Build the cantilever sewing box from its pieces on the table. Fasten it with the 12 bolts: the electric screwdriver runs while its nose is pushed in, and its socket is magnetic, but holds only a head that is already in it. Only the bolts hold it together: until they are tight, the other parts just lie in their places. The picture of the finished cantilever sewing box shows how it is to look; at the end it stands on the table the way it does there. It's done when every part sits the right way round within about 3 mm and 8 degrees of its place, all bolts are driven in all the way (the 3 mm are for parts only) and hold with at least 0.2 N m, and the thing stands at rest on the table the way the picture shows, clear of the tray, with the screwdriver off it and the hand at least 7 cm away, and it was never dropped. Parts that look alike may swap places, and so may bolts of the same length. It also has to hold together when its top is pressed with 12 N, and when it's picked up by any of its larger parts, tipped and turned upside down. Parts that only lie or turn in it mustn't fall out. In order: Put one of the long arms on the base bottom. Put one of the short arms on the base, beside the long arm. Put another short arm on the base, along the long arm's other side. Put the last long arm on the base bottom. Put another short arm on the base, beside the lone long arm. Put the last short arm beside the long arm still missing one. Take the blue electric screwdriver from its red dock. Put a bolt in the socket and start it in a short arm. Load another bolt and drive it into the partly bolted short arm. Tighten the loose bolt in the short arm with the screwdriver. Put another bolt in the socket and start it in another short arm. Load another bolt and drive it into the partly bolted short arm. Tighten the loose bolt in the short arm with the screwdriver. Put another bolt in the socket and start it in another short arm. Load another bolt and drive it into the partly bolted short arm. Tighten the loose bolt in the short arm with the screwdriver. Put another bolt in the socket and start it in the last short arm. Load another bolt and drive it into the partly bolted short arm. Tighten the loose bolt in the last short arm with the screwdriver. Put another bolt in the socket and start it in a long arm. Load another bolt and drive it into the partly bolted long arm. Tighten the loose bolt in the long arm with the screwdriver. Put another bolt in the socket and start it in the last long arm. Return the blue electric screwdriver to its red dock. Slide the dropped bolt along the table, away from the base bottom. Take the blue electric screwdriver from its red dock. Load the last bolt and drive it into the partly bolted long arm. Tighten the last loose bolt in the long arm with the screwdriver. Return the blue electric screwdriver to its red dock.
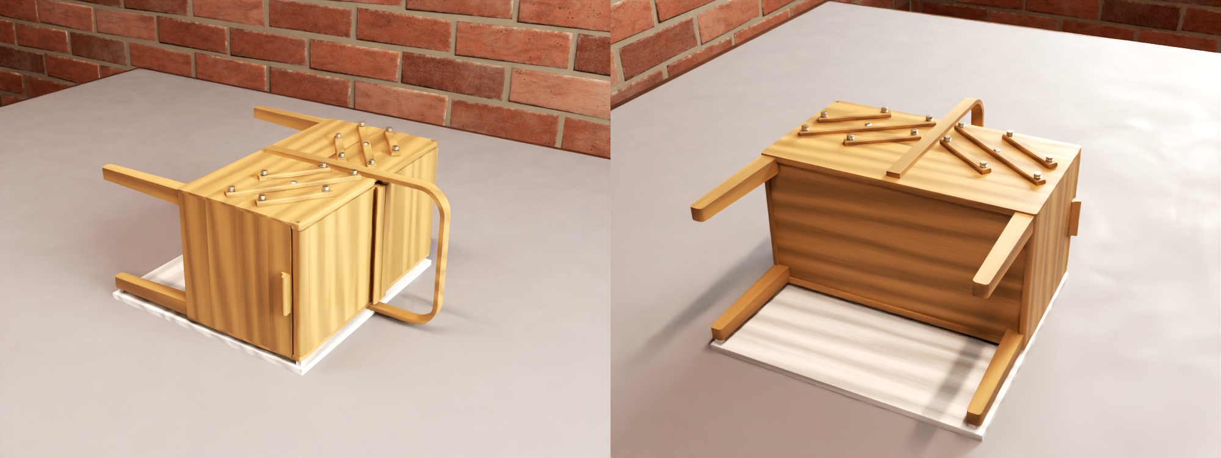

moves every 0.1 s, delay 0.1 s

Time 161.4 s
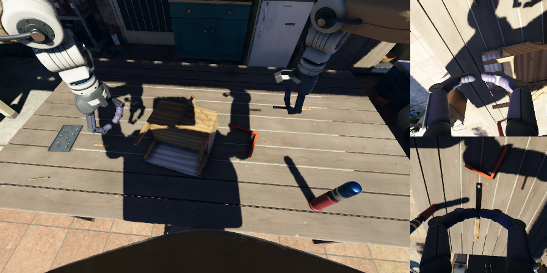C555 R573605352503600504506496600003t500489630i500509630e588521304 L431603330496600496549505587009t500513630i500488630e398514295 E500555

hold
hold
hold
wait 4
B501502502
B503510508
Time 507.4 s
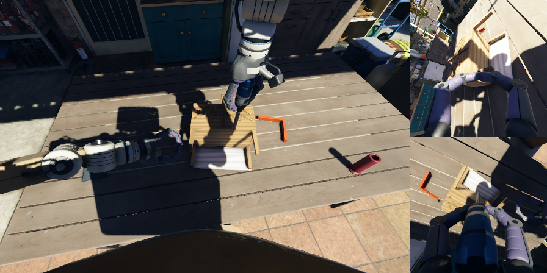C555 R526582338494600500412495453023t500479645i500518645e566500298 L483619332579537548512568427000t500508630i500495630e382575270 E500555

L541487498486492475500
L541487499486493474500e531526499
L541488499485494475500
L539489499486496477500
L538491501488497480500
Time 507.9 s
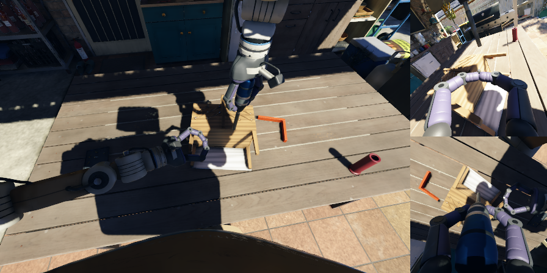C555 R526583338494600500412495453023t500479645i500518645e566500298 L503615332584514553547532418000t500508630i500495630e397589269 E500555

L535496504491499484500
L532501506493499488500
L528503508496499493500
L523503508498500497500
L518503508
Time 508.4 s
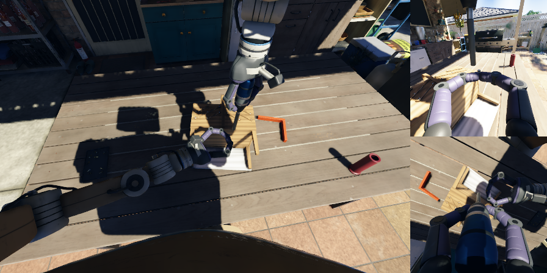C555 R526583338494600500412495453023t500479645i500518645e565500298 L521614335584500554554505416000t500508630i500495630e415598269 E500555

L511502505
L505500502
L501499499
hold
hold
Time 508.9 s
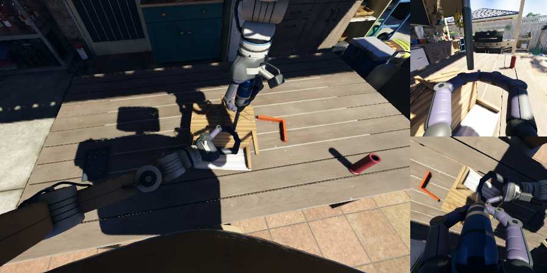C555 R526583338494600500412495453023t500479645i500518645e565500298 L526616337584499554554504416000t500508630i500495630e421598270 E500555

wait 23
Lt500497498
hold
hold
L500498500t500495497i500506496
L498498502t500493496i500510494
L496498504
L495498505
L496497504
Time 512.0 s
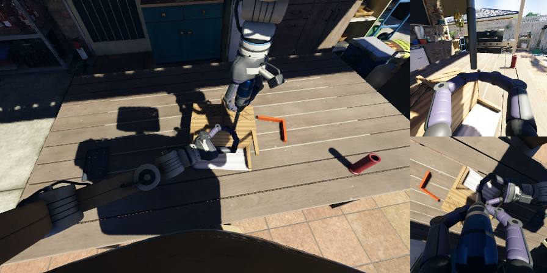C555 R526583338494600500412495453023t500479645i500518645e565500298 L525615339584499554554504416000t500507630i500494630e420598271 E500555

L497497502
L498496501
L499496500
L500496499
hold
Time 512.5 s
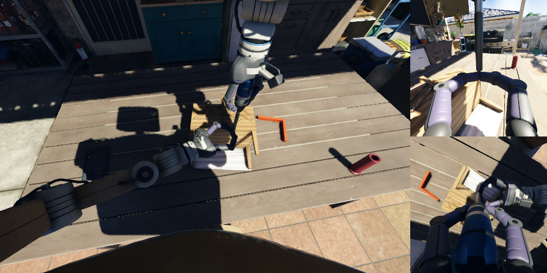C555 R526583338494600500412495453023t500479645i500518645e565500298 L524614340584499554554504416000t500507630i500494630e419597272 E500555

hold
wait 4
R501498498500497500500
R501498499500480500500
R501499499500459500500e494492495
R501498500500447500500
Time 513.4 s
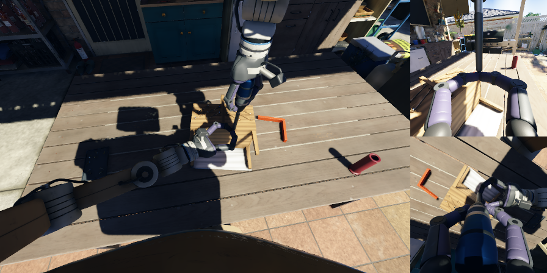C555 R526583338494600499418495443023t500479645i500518645e565500298 L524614340584499554554504416000t500507630i500494630e419597272 E500555

R501498500500445500500
R501498501500445500500
R501498501500446500500
R500498501501444500500
R500497500501449500500e497499499
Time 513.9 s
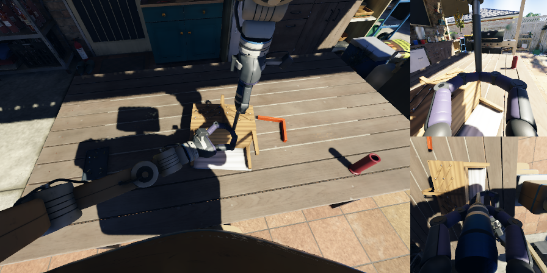C555 R524583338498600494501494400022t500479645i500518645e562495294 L524614340584499554554504416000t500507630i500494631e419597272 E500555

R500497498500485500500
R501498498500527500500
R501498497501550500500
R501498496501556500500
R501498496500556500500
